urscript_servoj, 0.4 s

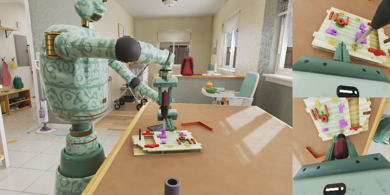R joints 93 19 -95 89 119 -102 -3, 488 -56 199, 0 0 -100, -96 -26 0, 34. L joints 45 22 -64 74 95 -37 139, 525 -12 38, 28 -78 -56, -94 -34 0, 2. Torso joints 338. Base. Camera 536 -992 410, -15 97 -20, 99 15 0
servoj([1.6312, 0.3323, -1.6531, 1.5596, 2.0683, -1.7776, -0.0528]) # right
rq_move(176) # right
servoj([0.7876, 0.3854, -1.1207, 1.2924, 1.6504, -0.6471, 2.4312]) # left
rq_move(251) # left
set_torso([0.338])
set_base([0.000, 0.000, 0.0000])

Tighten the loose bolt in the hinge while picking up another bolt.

servoj([1.6256, 0.3302, -1.6555, 1.5524, 2.0641, -1.7768, -0.0585]) # right
rq_move(198) # right
servoj([0.7894, 0.3771, -1.1268, 1.2735, 1.6489, -0.6546, 2.4299]) # left
rq_move(255) # left
